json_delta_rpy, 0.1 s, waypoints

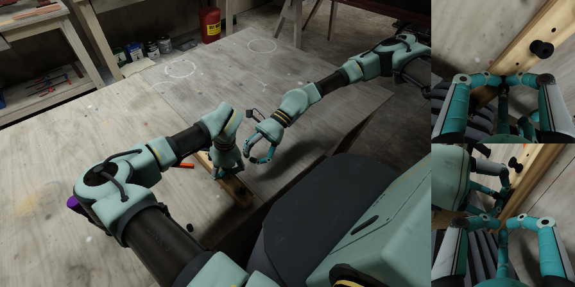R 409 -49 92, -1 85 -53, 0 -53 -85, 12, tips 0 -14 132, 12 7 133, -12 7 133. L 428 26 62, 0 0 -100, 95 -30 0, 7, tips 0 12 132, 10 -6 132, -10 -6 132. Base. Camera 151 245 661, 51 -35 -78, -61 -79 -5

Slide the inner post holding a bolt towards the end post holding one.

{"right": {"rotation": {"roll": -0.1, "pitch": -0.1, "yaw": 0.0}, "thumb": {"thumb_x": 0.0, "thumb_y": 0.0, "thumb_z": -0.1}, "index": {"index_x": 0.1, "index_y": 0.1, "index_z": -0.1}, "middle": {"middle_x": -0.1, "middle_y": 0.1, "middle_z": -0.1}}, "left": {"position": {"x": -10.9, "y": 0.8, "z": 0.5}, "rotation": {"roll": 0.0, "pitch": 0.1, "yaw": 0.0}, "grip": 0.00, "thumb": {"thumb_x": 0.0, "thumb_y": -2.7, "thumb_z": -1.6}, "index": {"index_x": -3.5, "index_y": 2.3, "index_z": -3.0}, "middle": {"middle_x": 2.3, "middle_y": 1.1, "middle_z": -1.9}}, "base": {"forward": 0.0, "left": -0.4, "turn_left": 0.0}}
